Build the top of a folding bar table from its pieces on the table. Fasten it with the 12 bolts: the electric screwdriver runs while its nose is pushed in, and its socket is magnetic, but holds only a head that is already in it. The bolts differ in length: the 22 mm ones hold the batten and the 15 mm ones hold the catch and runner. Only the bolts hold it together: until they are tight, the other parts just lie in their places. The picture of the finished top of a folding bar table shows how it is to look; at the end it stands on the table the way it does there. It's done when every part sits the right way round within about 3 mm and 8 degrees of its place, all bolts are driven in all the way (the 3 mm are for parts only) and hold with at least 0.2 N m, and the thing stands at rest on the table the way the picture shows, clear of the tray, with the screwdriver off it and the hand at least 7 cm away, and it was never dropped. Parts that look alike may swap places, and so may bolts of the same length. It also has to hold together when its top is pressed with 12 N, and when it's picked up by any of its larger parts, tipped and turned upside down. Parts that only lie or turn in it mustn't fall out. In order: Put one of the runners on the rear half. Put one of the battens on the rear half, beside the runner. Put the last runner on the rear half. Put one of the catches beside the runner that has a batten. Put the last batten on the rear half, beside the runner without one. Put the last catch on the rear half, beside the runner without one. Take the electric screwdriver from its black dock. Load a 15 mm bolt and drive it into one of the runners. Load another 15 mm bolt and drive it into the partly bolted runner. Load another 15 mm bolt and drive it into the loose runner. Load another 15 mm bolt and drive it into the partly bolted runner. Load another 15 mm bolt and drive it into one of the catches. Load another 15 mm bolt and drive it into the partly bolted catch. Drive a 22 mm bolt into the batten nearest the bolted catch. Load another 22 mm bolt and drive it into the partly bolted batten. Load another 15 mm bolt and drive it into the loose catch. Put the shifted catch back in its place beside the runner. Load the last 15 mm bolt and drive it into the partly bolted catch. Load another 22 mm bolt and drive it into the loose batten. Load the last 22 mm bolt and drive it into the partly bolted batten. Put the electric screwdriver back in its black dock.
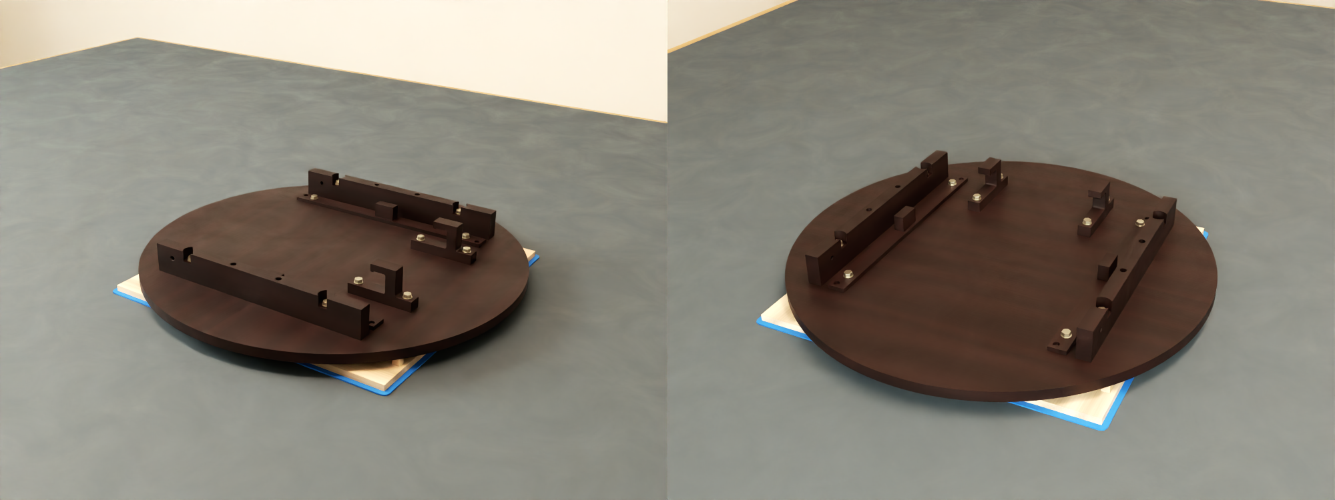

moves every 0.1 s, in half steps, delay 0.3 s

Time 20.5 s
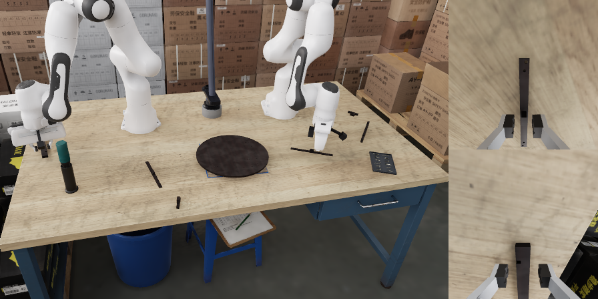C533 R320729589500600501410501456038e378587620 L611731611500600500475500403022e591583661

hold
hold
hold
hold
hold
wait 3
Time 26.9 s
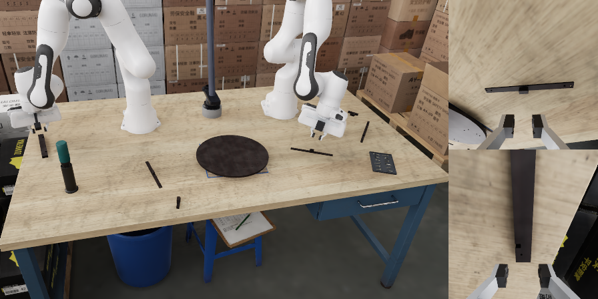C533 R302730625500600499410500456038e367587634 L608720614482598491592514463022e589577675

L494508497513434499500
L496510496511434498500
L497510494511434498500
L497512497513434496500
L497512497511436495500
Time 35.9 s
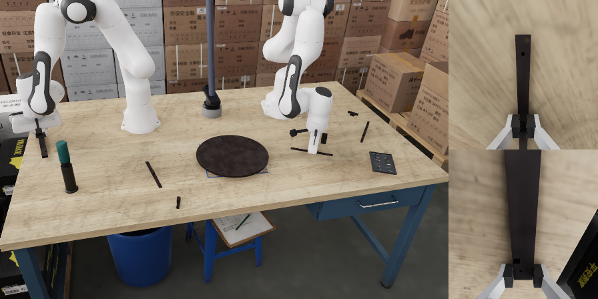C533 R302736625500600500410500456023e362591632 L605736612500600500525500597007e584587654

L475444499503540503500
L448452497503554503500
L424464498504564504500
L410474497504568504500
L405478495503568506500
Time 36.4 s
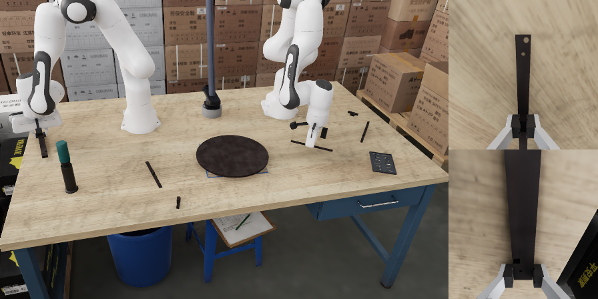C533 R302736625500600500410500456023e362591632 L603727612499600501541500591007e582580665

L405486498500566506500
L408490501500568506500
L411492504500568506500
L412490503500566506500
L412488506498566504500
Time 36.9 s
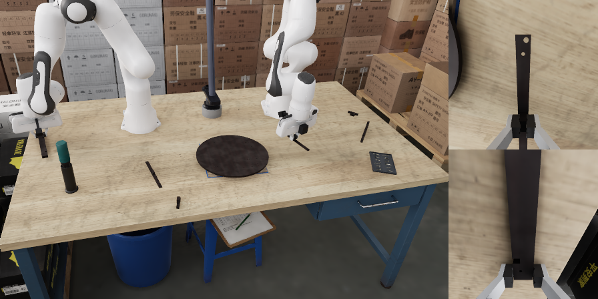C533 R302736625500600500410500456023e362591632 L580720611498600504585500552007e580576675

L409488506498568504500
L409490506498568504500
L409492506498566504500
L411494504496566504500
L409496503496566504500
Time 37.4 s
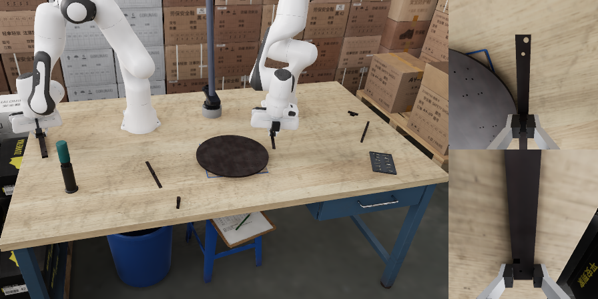C533 R302736625500600500410500456023e362591632 L557717612497600505600503492007e575576677

L411498507496566501500
L411498510496566501500
L411502510496568501500
L413510507496566501500
L429532506494564500500
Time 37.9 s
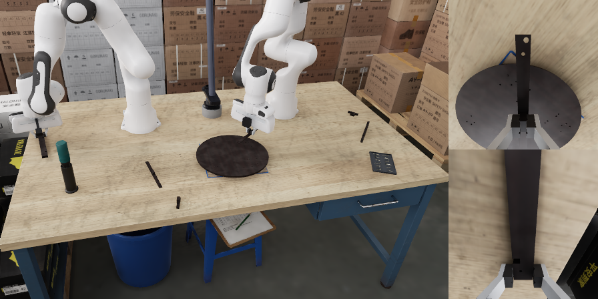C533 R302736625500600500410500456023e362591632 L533716614498600504576504435007e569577676

L447550505494558500500
L472556505497538500500e460530460
L490546501499518501500
L501532499
L504520499
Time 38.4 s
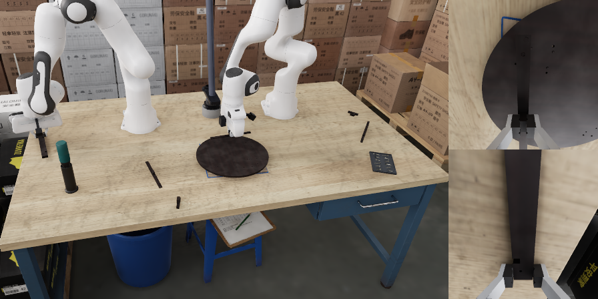C533 R302736625500600500410500456023e362591632 L513722616501600501526501404007e560582669

L503508500
L501502501500500500500
hold
hold
hold
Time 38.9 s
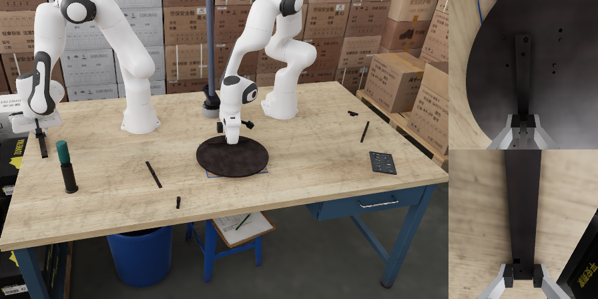C533 R302736625500600500410500456023e362591632 L512729616500600500518500402007e555586664

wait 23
L503504500
L504508499
L503510500
L501506499
L500504500
L500504500
L499504501
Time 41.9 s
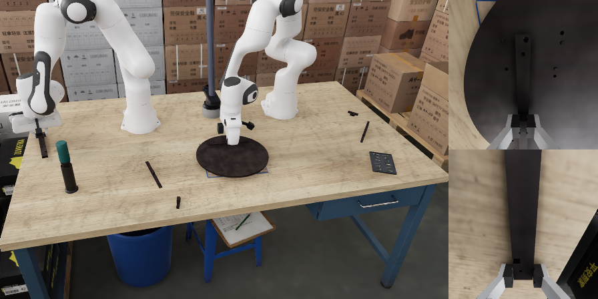C533 R302736625500600500410500456023e362591632 L513731616500600500518500402007e555587664

L501506501
hold
hold
hold
hold
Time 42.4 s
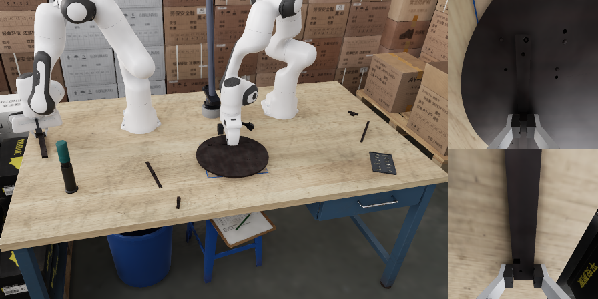C533 R302736625500600500410500456023e362591632 L513731616500600500518500402007e555587663

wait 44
L501504501500500500515
hold
hold
hold
hold
hold
R500494500 L500494500
R500478500 L500482500
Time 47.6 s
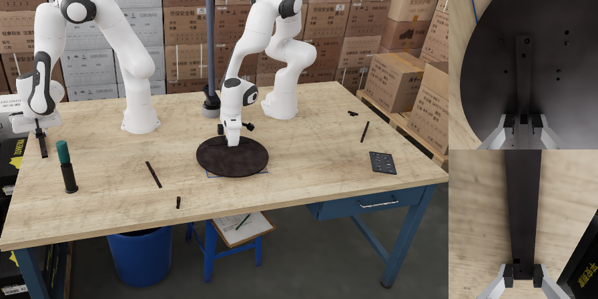C533 R302736625500600500410500456023e362591632 L513732616500600500518500402022e554588663

R504458499504498499500 L500466497500502500500
R514436495511492498500 L502450490497506500500
R536424488516488496500 L506438478493510501500
R563426479520486495500 L513432458489516502500
R583438472521484494500 L519430444486520502500
R594448466523484492500 L519424438486520502500
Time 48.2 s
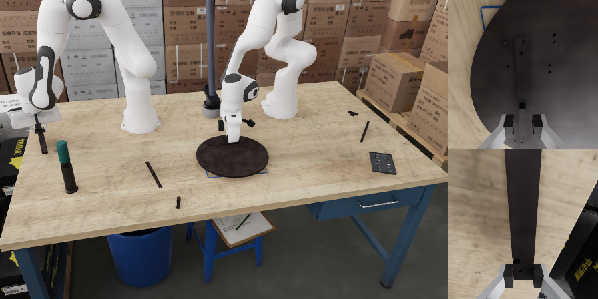C533 R304729624501600503411502454023e369586632 L513726616500600499516499401022e558584667

R599456465523484492500 L519418438483518502500
R603466469522484491500 L519412444480518502500
R606472472522486491500 L519414452479516501500
R607478474520486489500 L516420455479514501500
R608482472520486489500 L514440459482512501500
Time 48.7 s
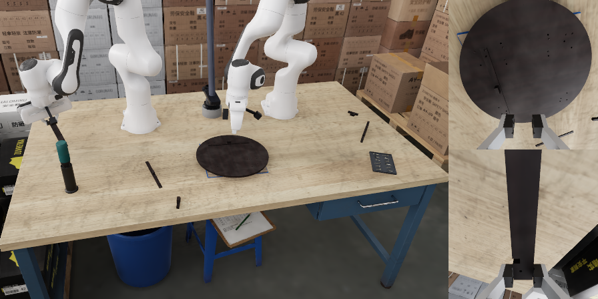C533 R324713617503598522418515444023e389575644 L517706602496599487500487401022e567578676

R610486474520486489500 L507468466486508500500
R610490474520486489500 L502492476492504500500
R611492473520486487500 L499504484494502500500
R611492473520486487500 L499506493
R610492474520486487500
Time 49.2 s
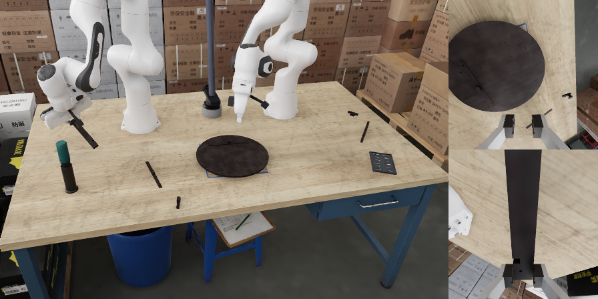C533 R352707610506592539428531439023e399573653 L521689591493595471488470405022e574574684

R608492478520488487500
R610492480519488485500 L500500500
R611490481517488486500
R611488481517490486500
R610488480519490485500
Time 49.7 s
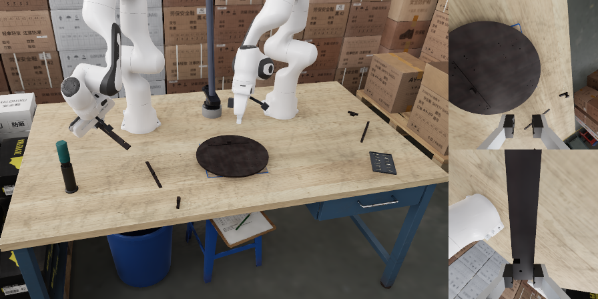C533 R380705603509582556439549437023e402573649 L521690589493595468487468406022e573575682

R607492479519490485500
R608498481519490485500
R614500484519492485500
R618500485518492484500
R618498488516492485500
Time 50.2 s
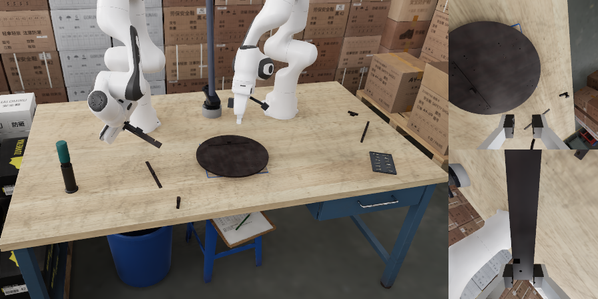C533 R408702598511571569452565441023e407574640 L521690589493595469487468406022e573575682

R615496491516492485500
R613494492516492485500
R615492491516494485500
R618492491516494485500e527528450
R618490491516494485500
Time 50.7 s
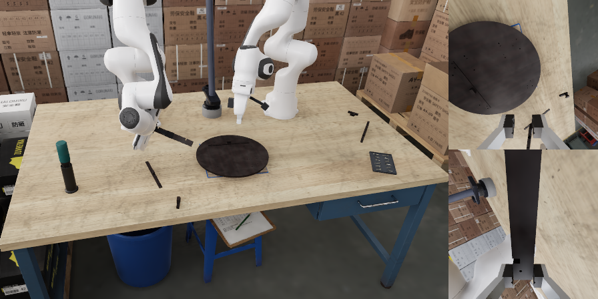C533 R437702594512559580466578448023e415578626 L521690589493595469487468406022e573575682

R613488492516494485500
R609490494516496485500
R606496494516496485500
R596500495515496486500
R574500497512496489500
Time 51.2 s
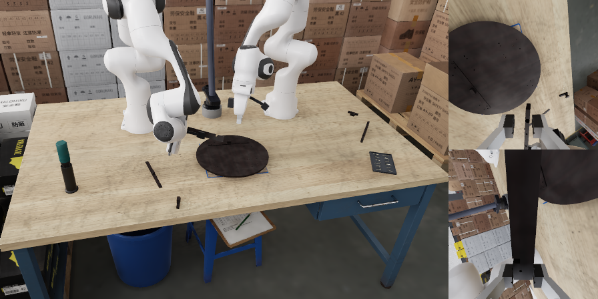C533 R467699592512546588479588457023e423585614 L521690589493595468487468406022e573575682

R547500497507500490500
R525500501506500492500
R513500502504500496500
R506500500
hold
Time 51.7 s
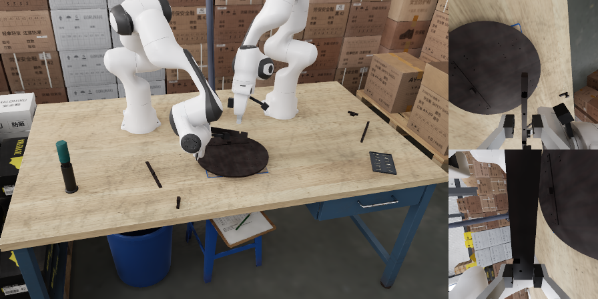C533 R488698590513535593490594466023e429593605 L521690589493595468487468406022e573575682

hold
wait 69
L497506497
L493514496500502500500
L493522493
L496526493
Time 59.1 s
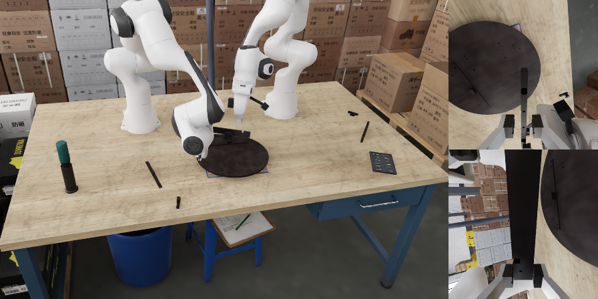C533 R489698591514533594492594468023e430594603 L521690589492595468487468406022e573575682

L497528491
L499526493
L499522493
L500516494
L500512494
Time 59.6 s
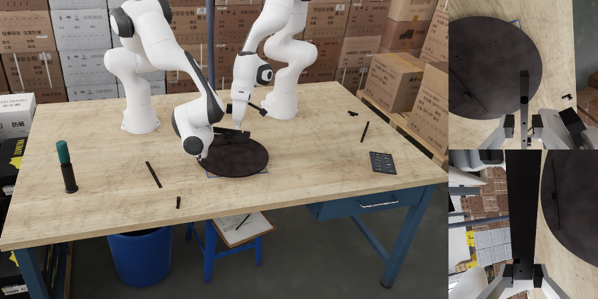C533 R489698591514533594492594468023e430594603 L519696587492595469486468406022e571577677

hold
L501502499
L500500500500500500478
hold
hold
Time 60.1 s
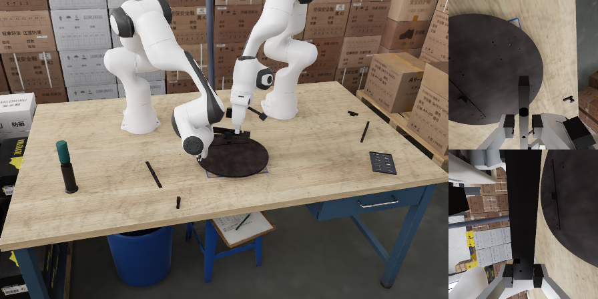C533 R489698591514533594492594468023e430594603 L519699586492595469486468406022e569578673

hold
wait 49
R500500500500500500515
hold
hold
hold
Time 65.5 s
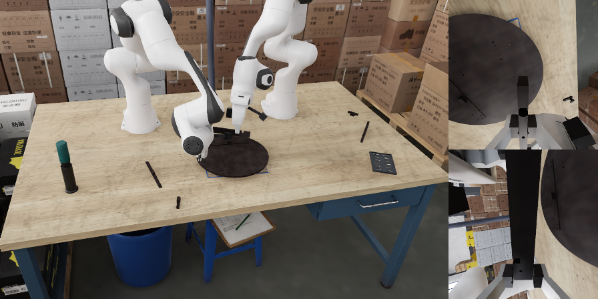C533 R489698591514533594492594468023e430594603 L519699586492595469486468406009e569578673

R500500497
R498496483
R493490469499500501500
R486490453491504505500
R479496448483508511500
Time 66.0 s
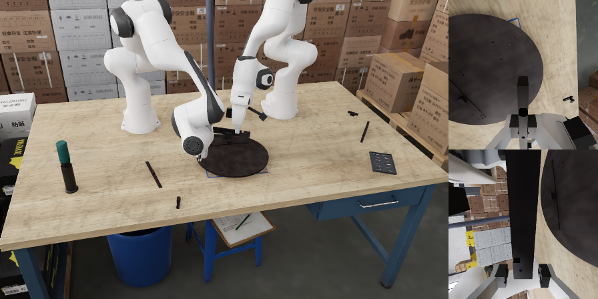C533 R489698590514533594492594468038e430594603 L519699586492595469486468406009e569578673

R458512452470514520500
R439528461459522527484 L501502501
R425542472452526531500 L501508513503496500500
R417550482451530532500 L502516528506492500500
R414550490451532532500 L504528548510488499500
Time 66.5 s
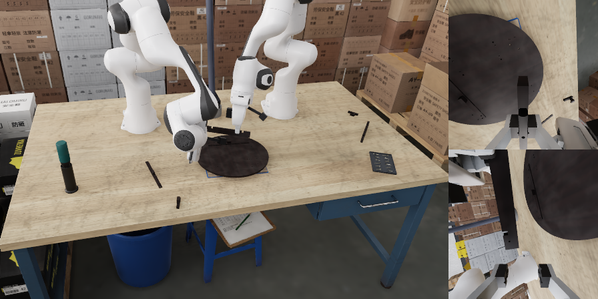C533 R484698579516545588482589458038e428592605 L519699586492595469486468406009e569578673

R410546491451534532500 L511538564513484499500
R408542490451534532500 L510546581518482499500
R406540487451536530500 L510548595521480499500
R404540483452538528500 L508546602526478498500
R404540480452538528500 L508546599526478498500
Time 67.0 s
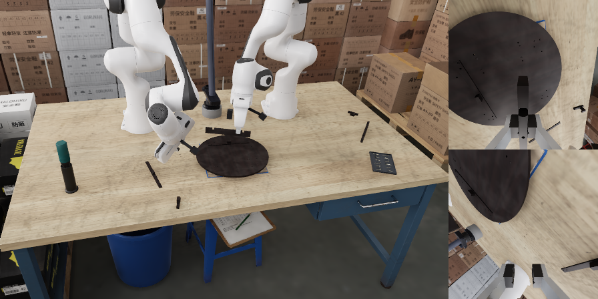C533 R463710574518581557446556437022e422581621 L521705595495596474494474404009e569578674

R417546482455538525500 L502552578524480497500
R437552485460534521500 L500558552521484496500
R463552493471522516500 L499554525514490498500
R486544500483512508500 L501542507506496500500e473520468
R499532501 L500528500
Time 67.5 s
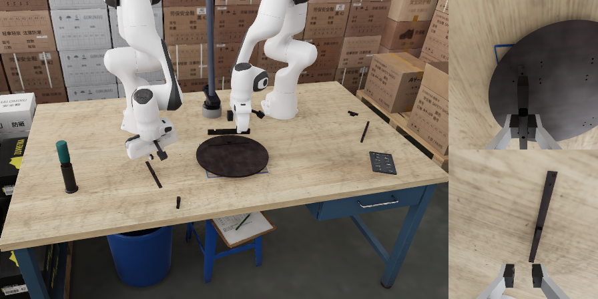C533 R437722569505599511414510450022e418577628 L523719620500600496515496401009e567578676

R499520501 L499516499
R500508500499500501500 L499506499
hold
L500500500
hold
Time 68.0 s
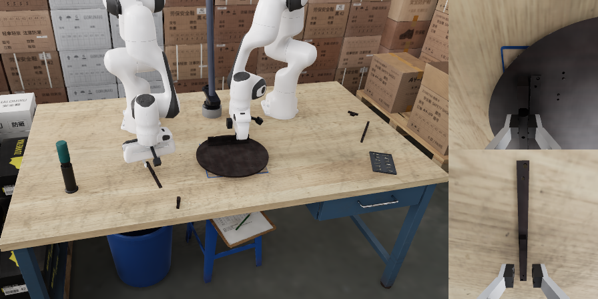C533 R434730568501600500410501457022e421582619 L522727622500600500518500402009e561582669

R500500500
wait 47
R500496500500494500500 L499502501
R500490500500484503500 L496506501
R500484500503470506500 L497506503
R500478500503454509500 L500506500
R501474499503442509500 L501506499
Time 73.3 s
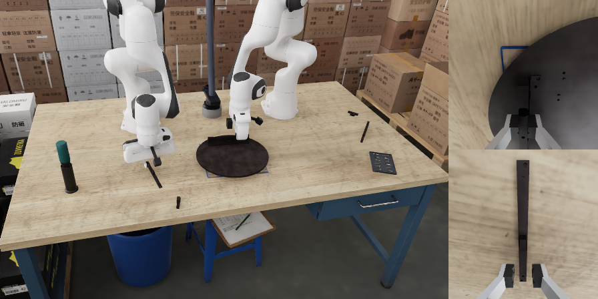C533 R434730568500600500411500455022e422582619 L522727622500600500518500402009e561582668

R503474500504436507500
R504476499507434507500 L500504500
R504480499507434504500
R504484496508434503500 L500504500
R504486496508436503500
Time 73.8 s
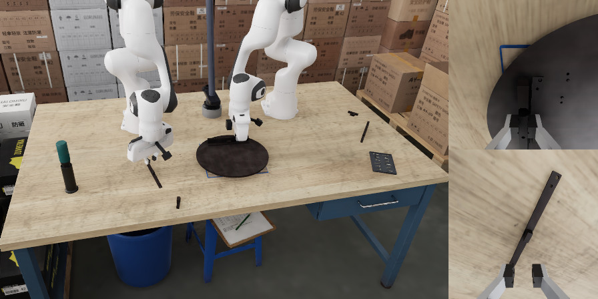C533 R434725568493600500438496422022e420579625 L522729622500600500518500402009e560583667

R504488496507436502500
R503490494506434500500
R504492493507434499500
R504492493507434499500
R503496492507434499500
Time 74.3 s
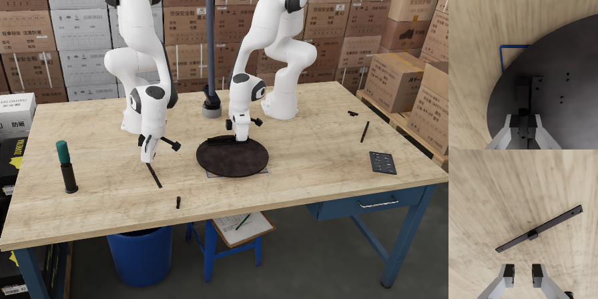C533 R436720568489599502494501400022e418577629 L522729622500600500518500402009e560583667

R503500492507434499500
R502506493507434496500
R500506494507434496500
R500508494504434496500
R500510494504434496500
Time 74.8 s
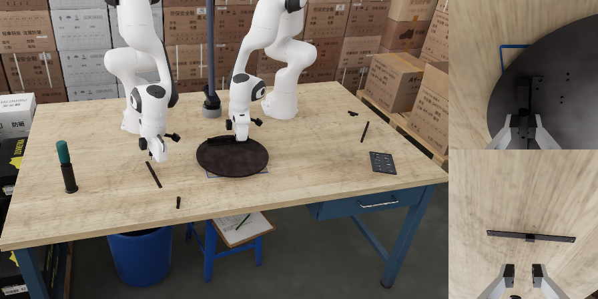C533 R437719566489599502553507416022e417577629 L522729622500600500518500402009e560583667

R499514496506434495500
R500514494503434494500
R500514497503434494500
R500516497503434494500
R502516496502436493500
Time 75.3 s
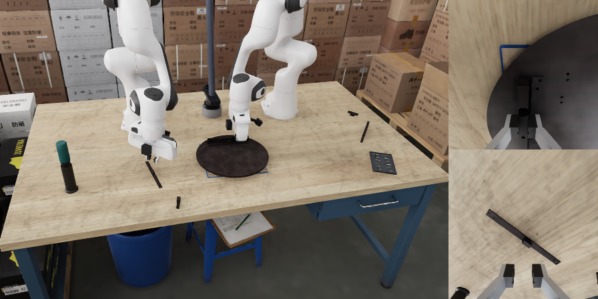C533 R437721564492600501593507463022e417578625 L522729622500600500518500402009e560583667

R503516497502434493500
R501516499500442494500
R500520500499458496500
R501522501500476497500
R499516501
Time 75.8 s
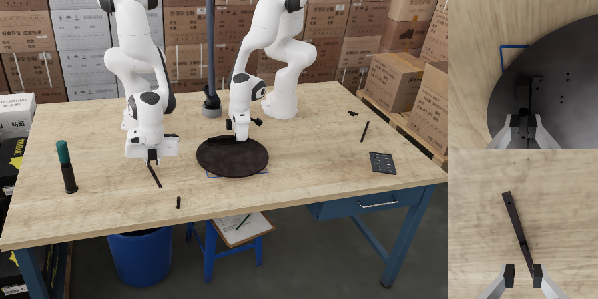C533 R437725563497600500599503517022e415580620 L522729622500600500518500402009e560583667

R499508501
hold
R500502500500500500500
hold
hold
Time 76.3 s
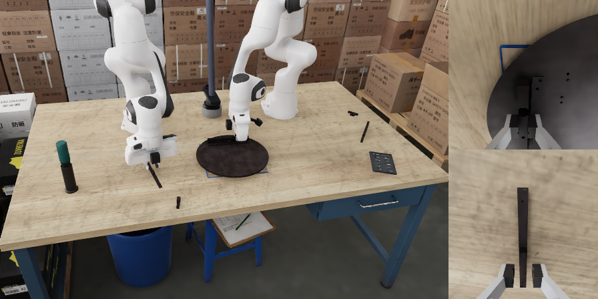C533 R437730563500600500590500543022e414583615 L522729622500600500518500402009e560583667

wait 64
L501504501500500500515
L501504501500500500512
hold
hold
R500504500 L499494499
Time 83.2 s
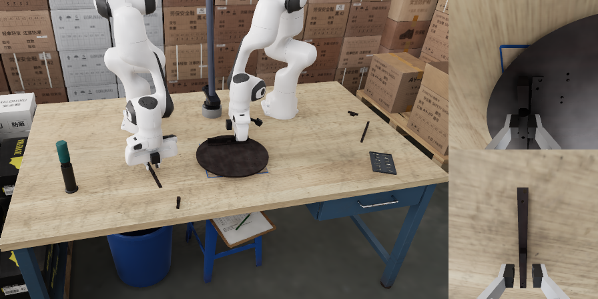C533 R437730563500600500590500543022e414583615 L522729622500600500518500402010e560583667

R501514499 L500478500
R501522499 L503464500501500501500
R500524500 L513458499504496502500
R499520501 L533462497507494504500
R501516501 L564470492512490507500
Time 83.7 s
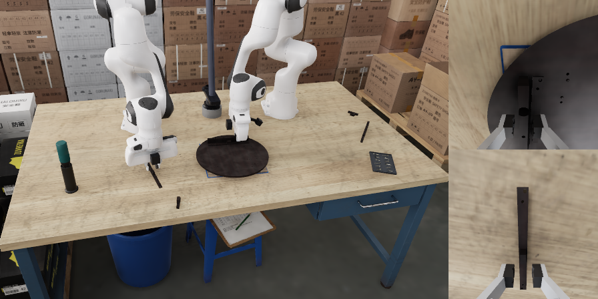C533 R437731563500600500590500543022e415584614 L522728622500600500518500402021e560582668

R500510500 L589480490514488509540
R500506500 L604492491514488509540
R500502500500500500478 L606502494512488507540
L606510496513488505535
L605512501511488503500
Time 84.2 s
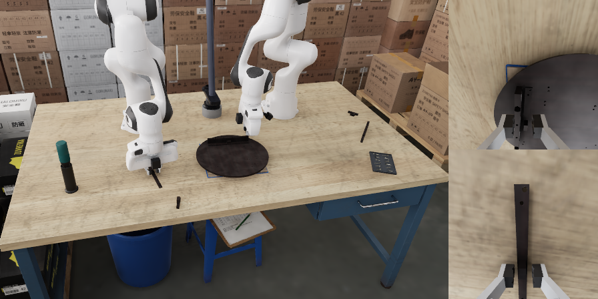C533 R437736563500600500590500543022e416587609 L532720621496600506523507403021e570577677

L606514511510488502500
L607514518510488502500
L604512518510486502500
L604512520510486502500
L604512526508488500500
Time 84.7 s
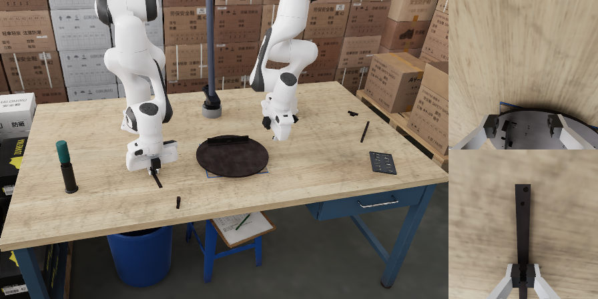C533 R437736563500600500590500543007e417587609 L562721621488598517533520408061e577576676

L602512530507488499500
L601510532506488497500
L602508533506488497500
L603506537506488497500
L602502542503488497500
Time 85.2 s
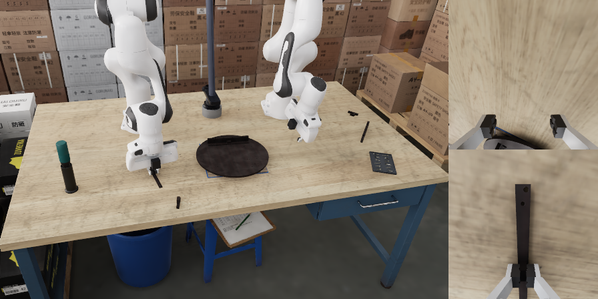C533 R437736563500600500590500543007e417587609 L589724627484596523542527414068e585576675

L598500546502488496500
L595498551503488494500
L596498555502488493500
L596498558500488494500
L591498562499488493500
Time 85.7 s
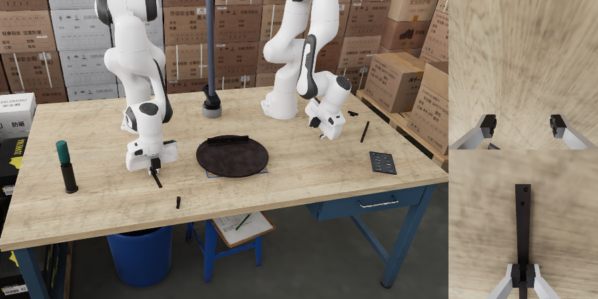C533 R437736563500600500590500543007e417587609 L613725636482595524550530419068e594577676

L587498567499488493500
L583496571497488491500
L581494575497488491500
L577492579496488490500
L574492582495488491500
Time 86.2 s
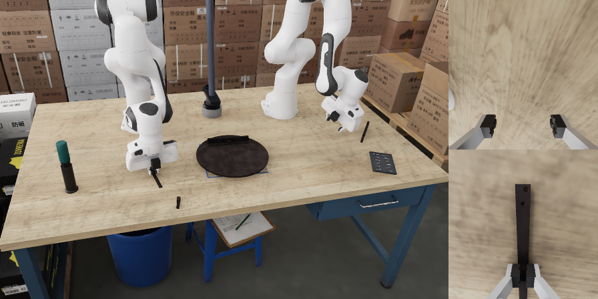C533 R437736563500600500590500543007e417587609 L639725653484596522561527425068e601577681

L569496583495488491500
L565498584493488490500
L564498586493488490500
L562496587490488490500
L556498590490488490500
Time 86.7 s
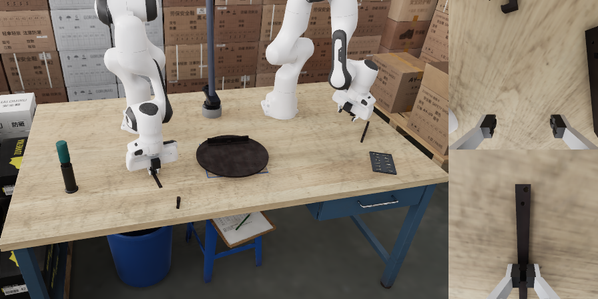C533 R437736563500600500590500543007e416587609 L659723674488598516570520431068e606576687

L551502589489488488500
L544516582489490488500
L533530565490490490500
L517540536495492494500e556528489
L507536513497496497500
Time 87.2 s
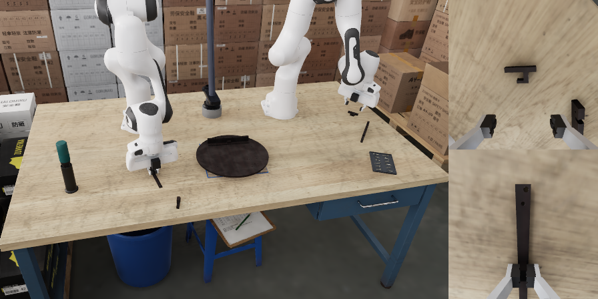C533 R437736563500600500590500543007e417587609 L674722697495600505578507438068e612578691

L501526501
L503514500
hold
hold
hold
